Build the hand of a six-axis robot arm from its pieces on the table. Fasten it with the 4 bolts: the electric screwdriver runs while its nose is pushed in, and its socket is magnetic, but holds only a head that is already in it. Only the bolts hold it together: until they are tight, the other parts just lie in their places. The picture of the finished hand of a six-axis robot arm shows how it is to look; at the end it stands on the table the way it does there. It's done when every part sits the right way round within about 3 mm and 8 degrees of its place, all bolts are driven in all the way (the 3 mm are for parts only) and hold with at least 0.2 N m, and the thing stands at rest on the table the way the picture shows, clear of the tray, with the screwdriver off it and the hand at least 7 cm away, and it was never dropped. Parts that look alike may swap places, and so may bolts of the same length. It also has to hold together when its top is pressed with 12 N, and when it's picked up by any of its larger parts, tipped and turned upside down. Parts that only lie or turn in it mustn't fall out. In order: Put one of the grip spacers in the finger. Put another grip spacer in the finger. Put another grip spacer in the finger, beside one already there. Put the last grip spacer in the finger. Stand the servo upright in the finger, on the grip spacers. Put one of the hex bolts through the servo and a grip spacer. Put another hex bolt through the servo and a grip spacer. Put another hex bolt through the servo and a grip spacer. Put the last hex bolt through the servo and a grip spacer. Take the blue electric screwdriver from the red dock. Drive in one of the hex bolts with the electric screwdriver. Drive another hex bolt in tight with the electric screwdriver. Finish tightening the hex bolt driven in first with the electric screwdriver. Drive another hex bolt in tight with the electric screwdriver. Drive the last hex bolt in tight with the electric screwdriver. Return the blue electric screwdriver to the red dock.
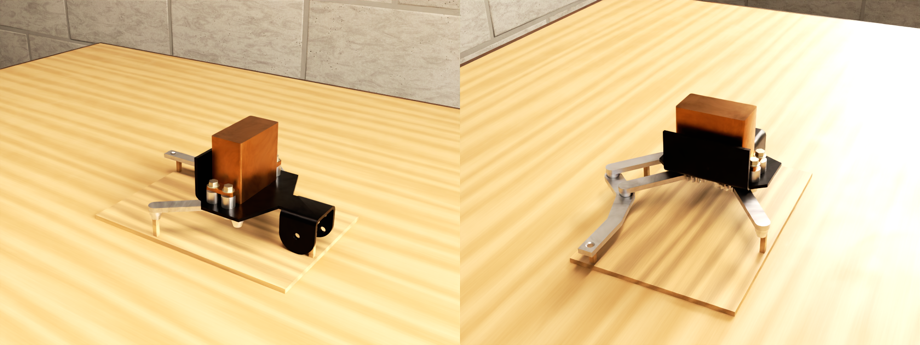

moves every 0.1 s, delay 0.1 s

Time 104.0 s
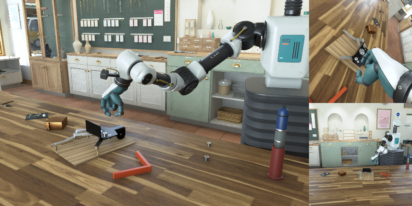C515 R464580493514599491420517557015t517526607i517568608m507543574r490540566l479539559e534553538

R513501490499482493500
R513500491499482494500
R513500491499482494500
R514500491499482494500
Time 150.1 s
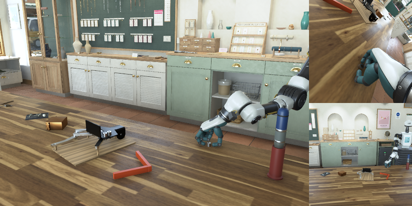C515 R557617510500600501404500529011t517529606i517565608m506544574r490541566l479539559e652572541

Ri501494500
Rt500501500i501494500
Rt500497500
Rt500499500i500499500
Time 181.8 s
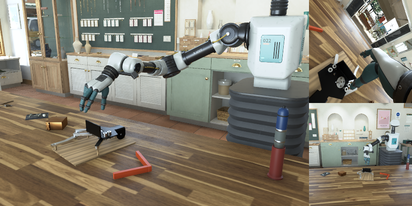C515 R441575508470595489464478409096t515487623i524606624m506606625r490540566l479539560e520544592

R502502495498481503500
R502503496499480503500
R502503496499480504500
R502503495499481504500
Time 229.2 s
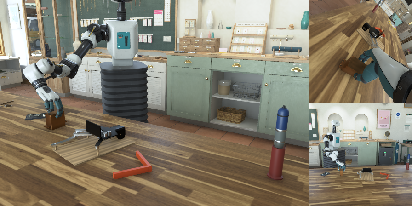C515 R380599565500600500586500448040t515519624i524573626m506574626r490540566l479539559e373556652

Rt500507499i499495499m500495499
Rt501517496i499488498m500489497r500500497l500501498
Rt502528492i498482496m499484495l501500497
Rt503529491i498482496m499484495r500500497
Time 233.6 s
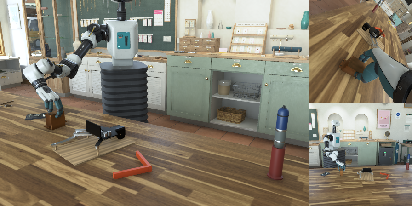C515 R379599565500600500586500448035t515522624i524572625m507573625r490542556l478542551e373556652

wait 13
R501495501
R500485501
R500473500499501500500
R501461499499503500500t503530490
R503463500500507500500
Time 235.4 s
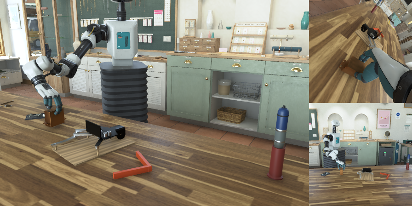C515 R379591565500600500585500447035t515522624i524572626m507573626r490542556l478542551e372555652

R504473499500513500500
R505484498500517500500
R504489497500519500500
R503489496500520500500
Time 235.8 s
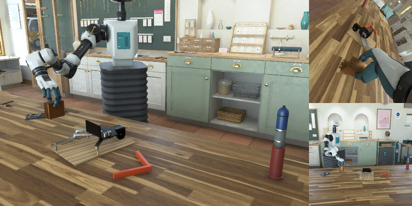C515 R380584563500600500571500429035t515522624i524572626m507572626r490542556l478542551e371557654

R503488496500520500500
R505488496499519501500
R505488496499519501500
R505489496500520500500
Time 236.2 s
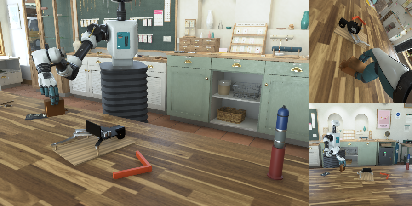C515 R382581561500600500547500412035t515522624i524572626m507572626r490542556l478542551e374560656

R505489496500520500500
R505489496500520500500
R504489496500520500500m499483494
R504489496500519501500
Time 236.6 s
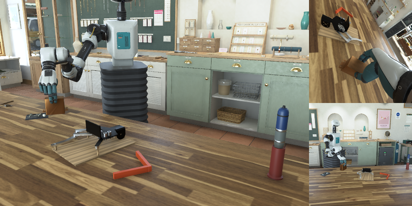C515 R383578559500600500519500402035t515522624i524572626m507572626r490542556l478542551e381562655

R504488496500519501500
R503488495500520501500
R503489495500520500500m499484494
R504489495499520500500
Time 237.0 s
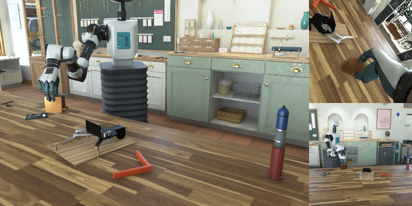C515 R384575556500600501491501400035t515522624i524572626m506572626r490542556l478542551e389562652

R504488496500520500500
R504488497500519501500
R504488497500519501500
R505489496500520501500
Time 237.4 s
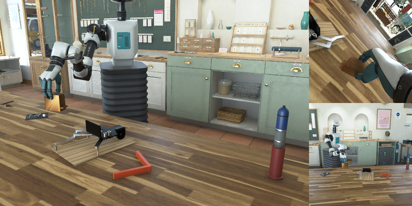C515 R386572554500600501463500407035t515522624i524572626m506572625r490542556l478542551e398559648

R504488495500520500500
R504489496500519500500
R503489497500518500500
R504490498499516501500
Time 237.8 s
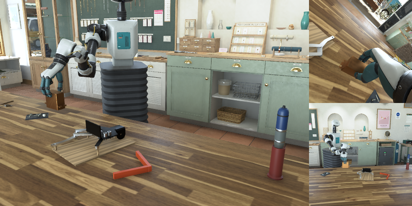C515 R387569552500600501438501421035t515522624i524572626m506572625r490542556l478542551e405554644

R503491499499512501500
R503493500500507500500
R502494500500503500500
hold
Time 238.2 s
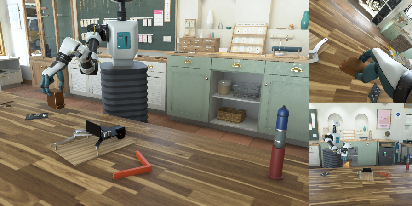C515 R388568551500600500429500430035t515522624i524572626m506572625r490542556l478542551e408551642

hold
hold
hold
hold
hold
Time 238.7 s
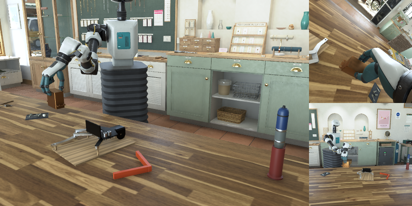C515 R388568551500600500429500430035t515522624i524572626m506572625r490542556l478542551e408551642

hold
B501501500
B505505500
B512512500
B521521500
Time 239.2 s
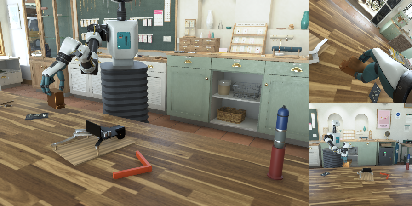C515 R390568549500600500429500430035t515522624i524572626m506572625r490542556l478542551e411551640

B528528500
B534534501
B539539501
B543542501
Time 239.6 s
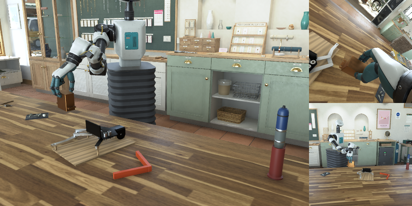C515 R408568538500600500429500429035t515522624i524572626m506572625r490542556l478542551e428551630

B545544500
B545545500
B544544500
B541541501
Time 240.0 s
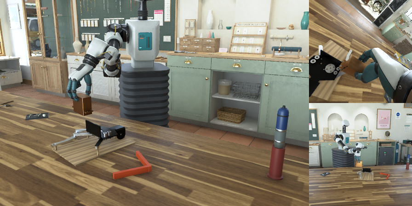C515 R430568524499600500429500429035t515522624i524572626m506572625r490542556l478542551e450551616

B537536501
B532532500
B525525500
B517517500
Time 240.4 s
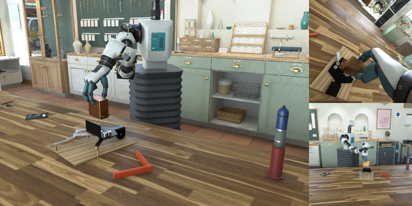C515 R447568514499600500429500429035t515522624i524572626m506572625r490542556l478542551e466551606

B510509500
hold
hold
hold
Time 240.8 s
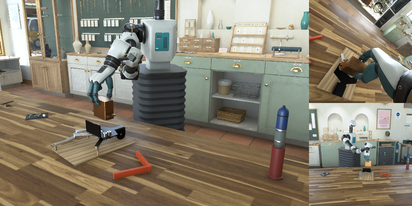C515 R449568512500600500429500429035t515522624i524572626m506572625r490542556l478542551e468552604

hold
hold
hold
hold
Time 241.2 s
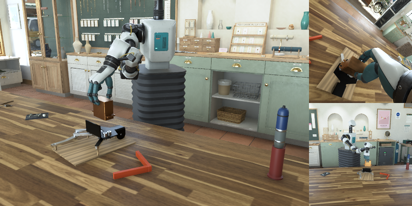C515 R450568512500600500429500429035t515522624i524572626m506572625r490542556l478542551e469551604

hold
Rt502530490
hold
hold
hold
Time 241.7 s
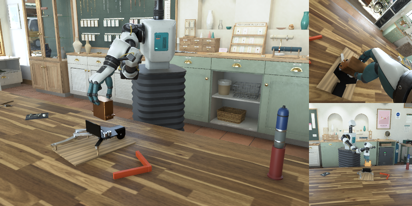C515 R449568512500600500429500429035t515522624i524572626m506572625r490542556l478542551e469551604

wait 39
R499498503
R493503505499501500500
R488509506
R489511505
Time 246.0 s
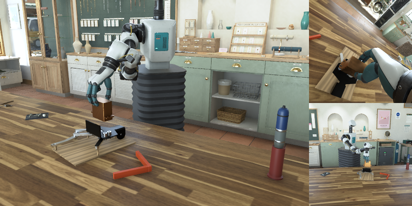C515 R446571513500600500429499430035t515522624i524572626m506572625r490542556l478542551e467554605

R493511503499500500500
R497510501
R500510501
R501509501
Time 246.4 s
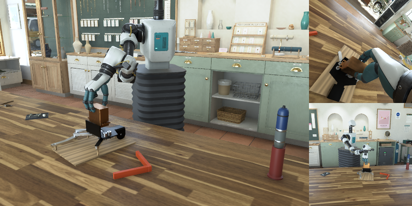C515 R444577514500600499429499430035t515522624i524572626m506572625r490542556l478542551e465557607

R501507502
R500503502
hold
hold
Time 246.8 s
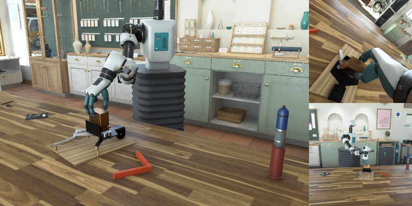C515 R444580514500600499429499430035t515522624i524572626m506572625r490542556l478542551e465558608

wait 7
Rt502530491
hold
Ri499483495
hold
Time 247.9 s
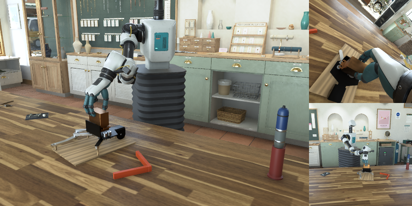C515 R444580514500600499429499430035t514521624i524572626m506572625r490542556l478542551e465558608

hold
Rt503531490i498484496
hold
hold
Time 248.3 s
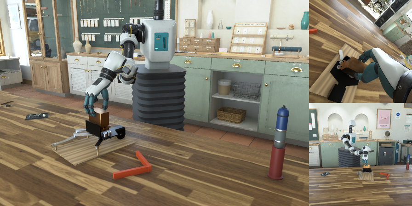C515 R444580514500600499429499430035t514521624i524571625m506572625r490542556l478542551e465558608

hold
hold
Rt504531490
hold
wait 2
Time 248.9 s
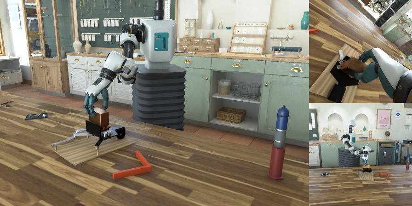C515 R444580514500600499429499430035t514521624i524571625m506572625r490542556l478542551e465558608

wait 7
Rt504531490
R501497502499501499500
R501498502498501498500
R501500503
R500501503
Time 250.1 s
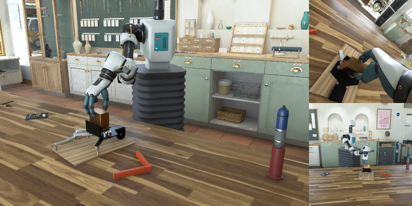C515 R444581514501600497428499431035t515521624i524571625m506572625r490542556l478542551e464559609

R501501503500500499500
R501501502
hold
hold
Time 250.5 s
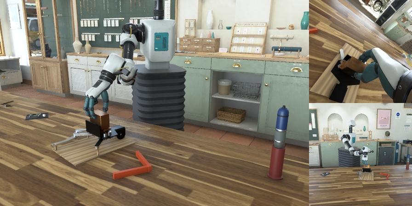C515 R444583514502600498428500431035t515521624i524571625m506572625r490542556l478542551e464559610

hold
hold
hold
hold
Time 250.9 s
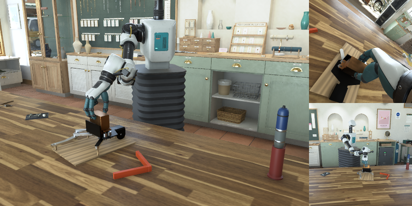C515 R444583514502600498428500431035t515521624i524571625m506572625r490542556l478542551e464559610

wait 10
R500496501
hold
hold
Rt504531490
Ri498483495
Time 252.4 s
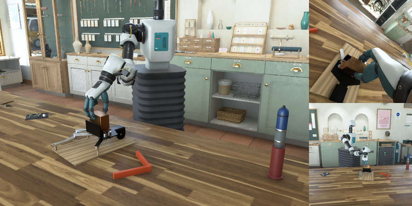C515 R444583514502600498428500431035t515521624i524571625m506572625r490542556l478542551e464559610

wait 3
Rm500485495
hold
R501495501499501500500
hold
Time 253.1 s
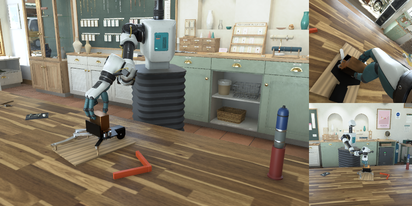C515 R444583514502600497428500431035t515521624i524571625m507572625r490542556l478542551e464559610

R501495501500501500500
hold
hold
hold
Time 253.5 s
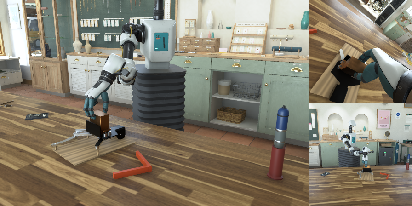C515 R444583514502600497427500432035t515521624i524571625m507572625r490542556l478542551e464559609

hold
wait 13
Rt504532490
hold
hold
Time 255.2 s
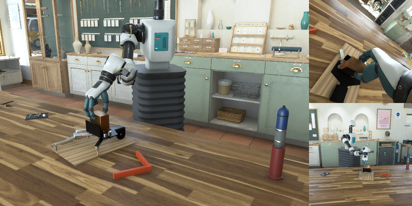C515 R444583514502600497427500432035t515521625i524571625m507572625r490542556l478542551e464559609

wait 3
R501496502
R501497502
R501498501
R501498501
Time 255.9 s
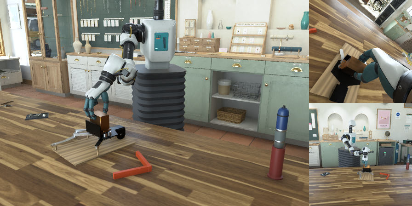C515 R444584514502600497427500432035t515521625i524571625m507571625r490542556l478542551e464559610

R501498501
hold
R501497501t503532490
R502498501
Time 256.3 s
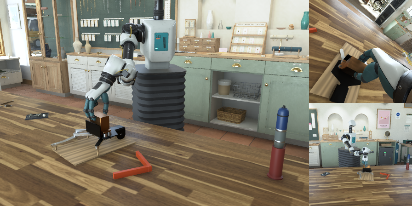C515 R444584514502600497427500432035t515521625i524571625m507571625r490542556l478542551e464559610

R502499501
R501500502
R501496501
hold
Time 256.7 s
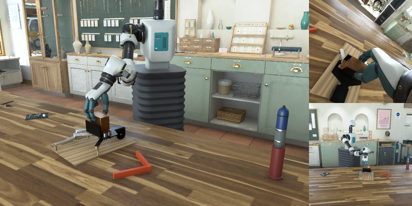C515 R445585514502600497427500432035t515521624i524571625m507572625r490542556l478542551e464559610

R501496501
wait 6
Rt505532490
R501497502
hold
R501499502
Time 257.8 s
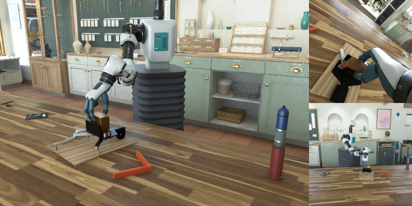C515 R445585514502600497427500432035t515521624i524571625m507572625r490542556l478542551e464559610

R501500502
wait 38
Rm499485495
hold
hold
hold
hold
hold
hold
hold
R501502502t503521495i499489498m499490497
Rt501505499i500497499m500498499
Rt500496500i500503500m500503500
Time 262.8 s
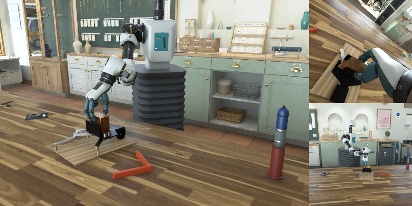C515 R445585514502600497427500432033t515523624i524570625m506571625r489543556l478542551e464559610

Rt500494500i500505500m500504500
Rt500491500i500507500m500507500r500499501l500500501
Rt500494500i500506500m500506500r500498504l500500503
Rt500498500i499503500m500503500r500499504l500499503
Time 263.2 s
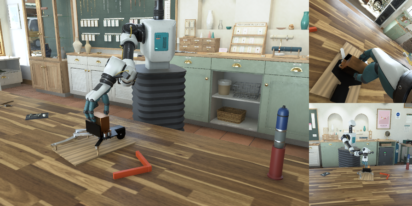C515 R445586514502600497427500432046t515516624i524577625m506577625r489542556l478542552e464560610

Ri499500500m500499500r501498505l501497504
Rt500499500i500502500m500502500r501499506l500499504
Ri500502500m500502500l500499504
R500496501t500496500i500504500m500504500r500500504l500500504
